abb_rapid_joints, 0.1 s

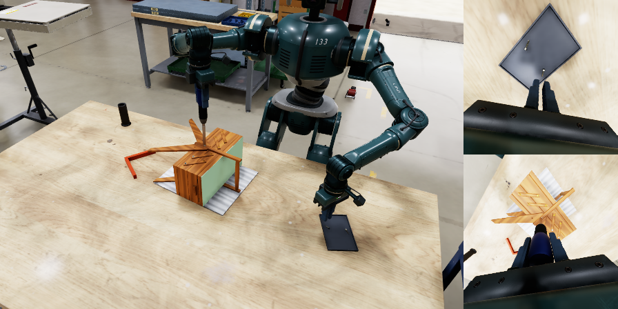R joints 91 41 -69 89 -89 112 -97, 494 -225 345, -1 0 -100, 56 83 0, 35. L joints 62 39 -77 77 -110 80 93, 521 249 46, 0 1 -100, 84 -55 0, 8. Torso joints 412. Base. Camera 1315 269 860, -72 -34 -61, -43 90 1
T_ROB_R: MoveAbsJ [91.4,41.1,-68.9,88.8,-88.8,112.3,-97.3], vmax, fine, tool0;
T_ROB_R: g_MoveTo 34.6;
T_ROB_L: MoveAbsJ [62.0,39.3,-77.2,76.9,-109.8,80.0,93.4], vmax, fine, tool0;
T_ROB_L: g_MoveTo 8.4;
Set_torso [412.1];
Set_base [0.0,0.0,0.0];

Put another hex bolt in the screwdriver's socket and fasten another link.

T_ROB_R: MoveAbsJ [92.2,41.1,-69.7,88.7,-88.4,112.0,-97.3], vmax, fine, tool0;
T_ROB_R: g_MoveTo 1.1;
T_ROB_L: MoveAbsJ [62.1,39.4,-77.1,77.0,-109.8,80.0,93.5], vmax, fine, tool0;
T_ROB_L: g_MoveTo 9.2;
Set_base [0.0,-0.2,0.0];
